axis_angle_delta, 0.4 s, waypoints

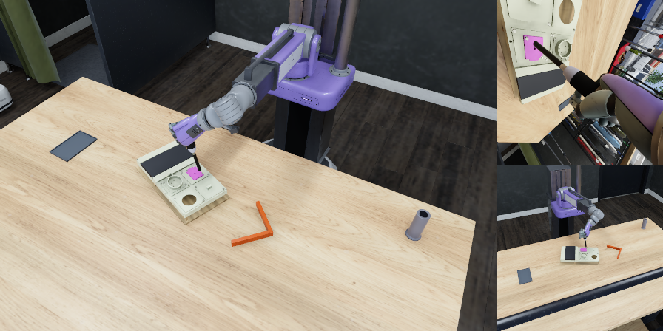R 683 -110 209, -37 -84 -39, 88 -18 -45, 0, tips 36 66 101, 19 31 74, 5 29 74, -8 26 70, -18 29 64. Base. Camera 1409 559 1021, -61 -35 -71, -50 87 1

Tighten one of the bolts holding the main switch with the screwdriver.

position: 0.0 -0.1 -1.1; rotation: 0.70 0.71 -0.02 2.0; thumb: -0.1 0.3 -0.1; index: 0.0 0.0 -1.8; middle: 0.0 0.0 0.0; ring: 0.0 0.0 -0.1; little: 0.3 0.1 -0.2
